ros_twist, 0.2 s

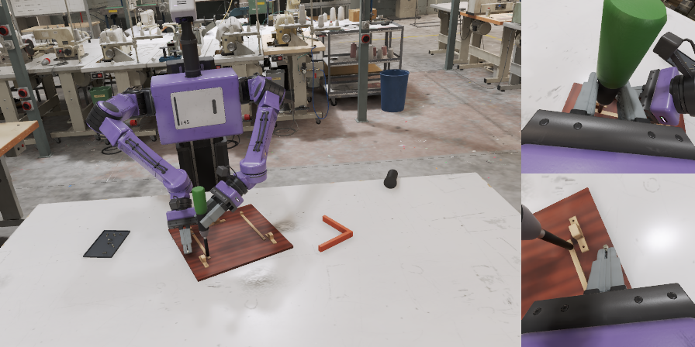R 669 -111 786, 62 0 -78, 1 -100 0, 2. L 700 -53 900, 31 -82 -49, -94 -35 -1, 31. Base. Camera 1825 -63 1562, -89 15 -43, 20 98 -7

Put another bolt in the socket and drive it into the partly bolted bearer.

right_twist: {linear: {x: 0.000, y: 0.000, z: 0.000}, angular: {x: 0.00, y: 0.00, z: 0.00}}
right_gripper: {position: 0.000}
left_twist: {linear: {x: -0.005, y: -0.001, z: 0.012}, angular: {x: 0.01, y: 0.02, z: 0.05}}
left_gripper: {position: 0.000}
cmd_vel: {linear: {x: 0.000, y: 0.000}, angular: {z: 0.00}}
